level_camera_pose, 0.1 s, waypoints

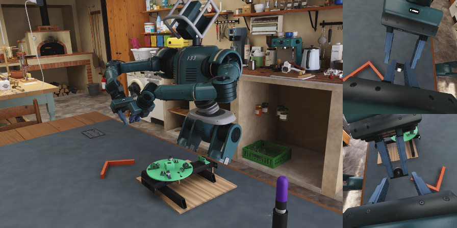R -202 393 1286, 47 67 -57, -77 1 -63, 60. L -189 378 1268, -45 69 57, 78 -1 63, 21. Base. Camera 584, -1 28 96, 100 5 0
R449598571547567443423501437060 L453594567455569557578499563021 B500500500

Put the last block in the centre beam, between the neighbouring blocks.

R449598572547568443423500437060 L453594567455569557578499563000
